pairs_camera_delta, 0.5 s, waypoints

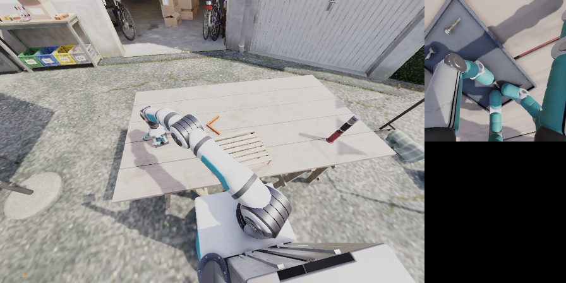R -355 -10 994, 0 57 82, 30 78 -55, 19, tips 0 -18 132, 113 -37 129, 10 14 133, -10 14 132, -113 -37 129. Base. Head -11 55. Camera 1573, 0 -58 -82

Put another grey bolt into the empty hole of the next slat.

position x=+0 y=+4 z=+5 grip=-6 thumb thumb_x=+0 thumb_y=+4 thumb_z=+1 index index_x=+0 index_y=+0 index_z=+0 middle middle_x=-3 middle_y=-3 middle_z=+0 ring ring_x=+2 ring_y=-4 ring_z=+1 little little_x=+0 little_y=+0 little_z=+0 | base forward=+0 left=+0 turn_left=+0.0
